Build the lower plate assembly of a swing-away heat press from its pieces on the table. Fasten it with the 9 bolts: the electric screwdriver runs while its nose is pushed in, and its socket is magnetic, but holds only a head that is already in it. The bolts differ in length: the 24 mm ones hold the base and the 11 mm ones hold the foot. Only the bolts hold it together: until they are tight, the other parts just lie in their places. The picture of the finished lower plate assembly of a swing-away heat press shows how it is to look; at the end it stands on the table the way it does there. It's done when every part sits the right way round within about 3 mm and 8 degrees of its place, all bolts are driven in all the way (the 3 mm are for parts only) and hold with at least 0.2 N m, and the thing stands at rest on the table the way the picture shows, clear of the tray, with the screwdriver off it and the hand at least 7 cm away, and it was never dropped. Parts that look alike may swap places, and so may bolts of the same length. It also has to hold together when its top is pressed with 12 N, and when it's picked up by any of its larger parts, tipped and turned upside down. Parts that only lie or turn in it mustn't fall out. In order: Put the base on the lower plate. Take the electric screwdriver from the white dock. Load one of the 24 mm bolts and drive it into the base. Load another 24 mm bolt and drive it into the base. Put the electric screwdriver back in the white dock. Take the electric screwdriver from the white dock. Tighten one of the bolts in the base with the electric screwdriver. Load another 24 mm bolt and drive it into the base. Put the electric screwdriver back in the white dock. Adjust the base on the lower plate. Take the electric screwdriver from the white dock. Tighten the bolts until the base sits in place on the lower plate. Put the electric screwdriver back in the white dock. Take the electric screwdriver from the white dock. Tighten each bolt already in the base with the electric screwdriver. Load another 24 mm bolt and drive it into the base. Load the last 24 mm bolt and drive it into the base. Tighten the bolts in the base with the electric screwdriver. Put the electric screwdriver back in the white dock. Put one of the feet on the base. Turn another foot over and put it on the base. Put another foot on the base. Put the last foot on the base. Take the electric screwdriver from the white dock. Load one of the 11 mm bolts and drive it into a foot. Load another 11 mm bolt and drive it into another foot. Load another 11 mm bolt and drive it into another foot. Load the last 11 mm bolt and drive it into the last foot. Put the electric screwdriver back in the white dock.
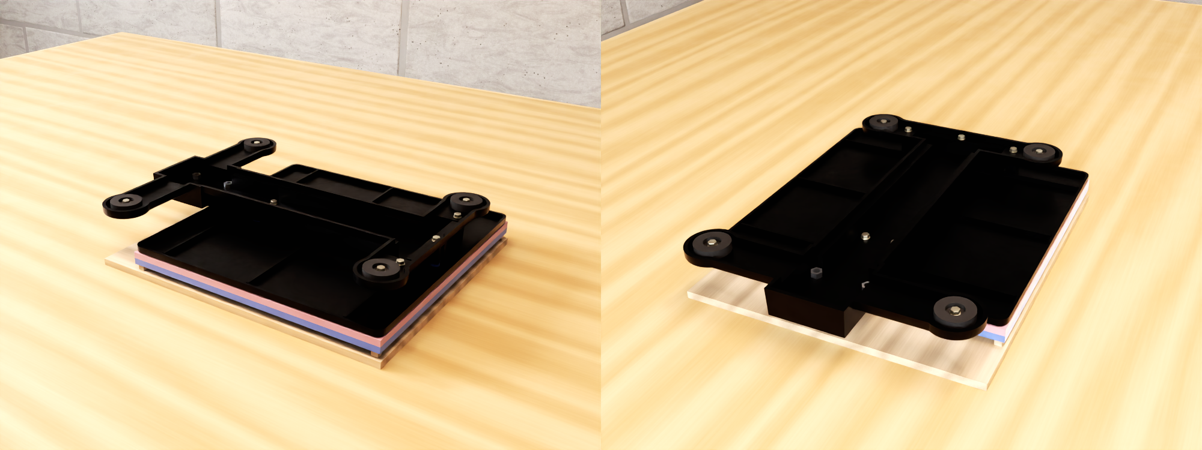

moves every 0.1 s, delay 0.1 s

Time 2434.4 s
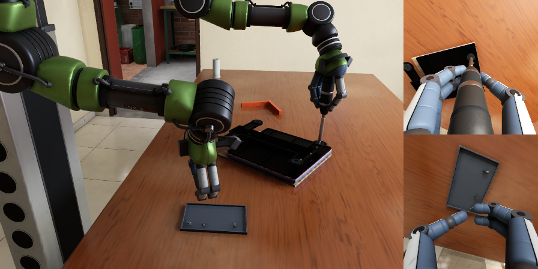C525 R496607405500600499532499405010t500486630i512513631m488513631e418530396 L585583478499600499549500413019t500521645i512484646m488485645e491513501

L500498500
hold
hold
hold
hold
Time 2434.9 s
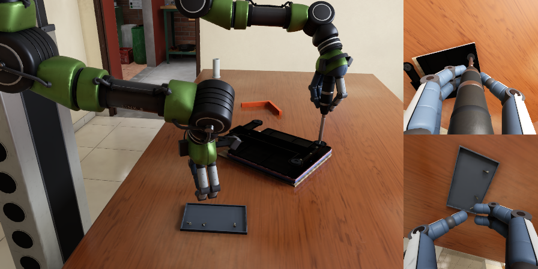C525 R496607405500600499532499405010t500486630i512513631m488513631e418530396 L585583478499600499548500413019t500521645i512484646m488485645e492512501

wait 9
L499499500
hold
L499500500
L499501500
hold
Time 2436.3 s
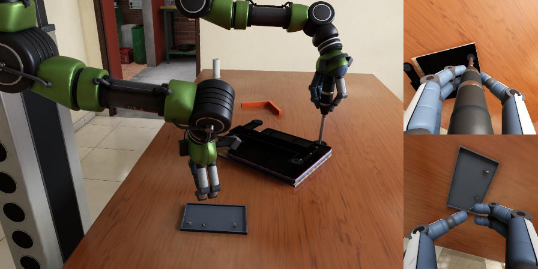C525 R496607405500600499532499405010t500486630i512513631m488513631e418530396 L585584478499600499549500413019t500521645i512484646m488485645e492512501

L499500500
hold
hold
hold
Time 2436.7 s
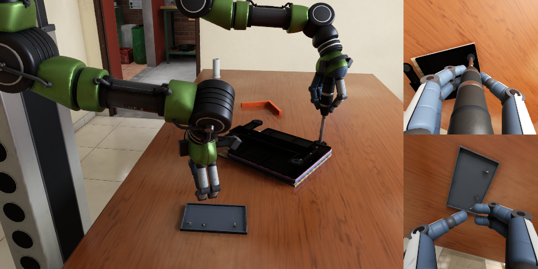C525 R496607405500600499532499405010t500486630i512513631m488513631e418530396 L585584478499600499549500413019t500521645i512484646m488485645e492512501

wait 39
L498499501
hold
L498500502
hold
L499500501
L499500500
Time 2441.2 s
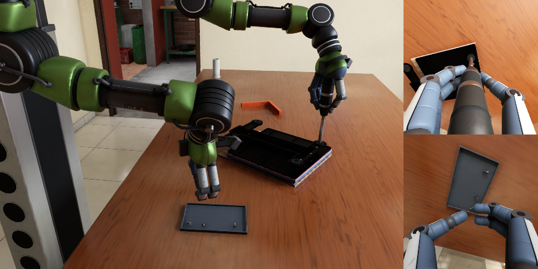C525 R496607405500600499532499405010t500486630i512513631m488513631e418530396 L585585479499600499549500413019t500521645i512484646m488485645e492512501

L499501500
L499498500
hold
hold
